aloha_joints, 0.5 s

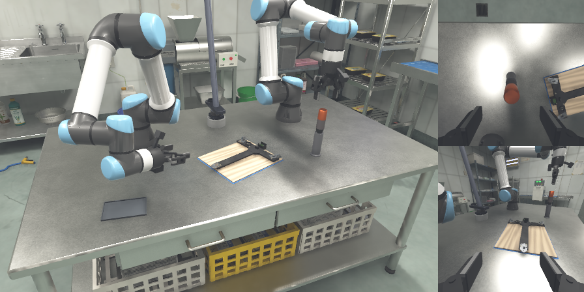R joints -26 27 104 55 56 8, 464 -318 138, -49 85 -21, 87 50 0, 85. L joints -4 -13 112 101 89 -4, 467 314 276, 1 -1 -100, 0 -100 1, 85. Camera 1451 -522 700, -82 31 -48, 35 94 0
[-0.077, -0.224, 1.959, 1.755, 1.559, -0.074, 1.00, -0.446, 0.474, 1.810, 0.967, 0.983, 0.140, 1.00]

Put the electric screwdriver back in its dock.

done
